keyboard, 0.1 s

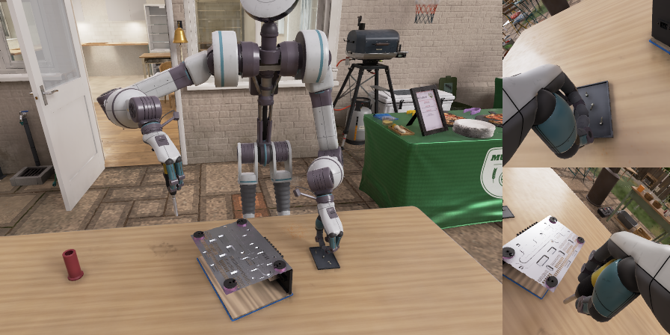R -258 487 941, 0 100 0, 54 0 -84, 25, tips 21 33 153, 34 78 154, 9 80 153. L 256 766 957, -11 99 1, -45 -6 89, 0, tips 24 -50 132, 28 -67 134, 9 -54 84. Base. Camera 782, 0 42 91, 100 1 0

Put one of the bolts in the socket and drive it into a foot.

R> x15 L> r1 i1 e1 l1
